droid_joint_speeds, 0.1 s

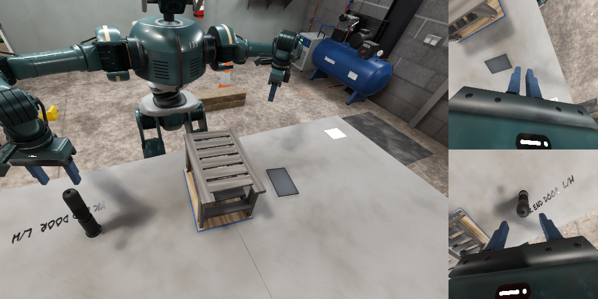R joints 100 69 -91 94 -86 98 -134, 456 -399 274, 0 0 -100, -35 -94 0, 64. L joints 84 78 -59 128 -75 111 -82, 319 319 320, 0 0 -100, -73 69 0, 12. Torso joints 400. Base. Camera 912 -208 735, -63 37 -69, 42 90 10

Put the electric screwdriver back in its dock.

[0.01, 0.00, 0.01, 0.01, 0.00, 0.01, 0.00, 0.42, 0.00, 0.00, 0.00, 0.00, 0.00, 0.00, 0.00, 0.89, 0.000, 0.000, 0.000, 0.00]
